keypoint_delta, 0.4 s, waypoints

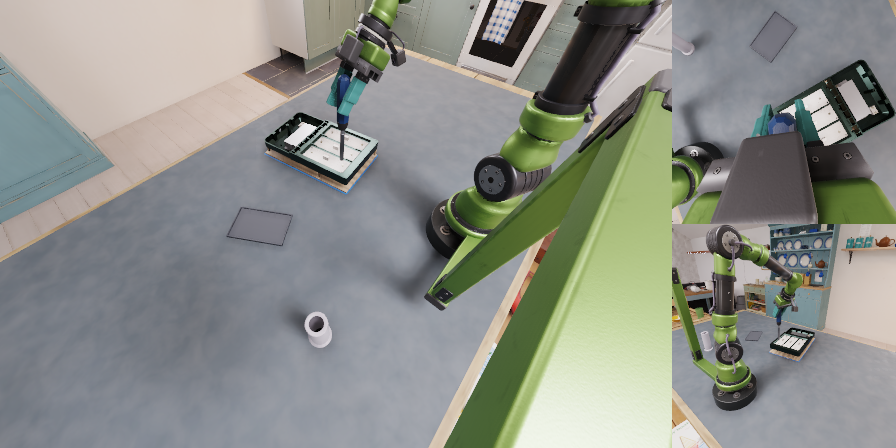R 7 296 506, -46 83 -31, -59 -3 81, 31. Camera 533, 0 84 55, 100 0 0

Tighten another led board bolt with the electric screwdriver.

R501504499482499526519501475
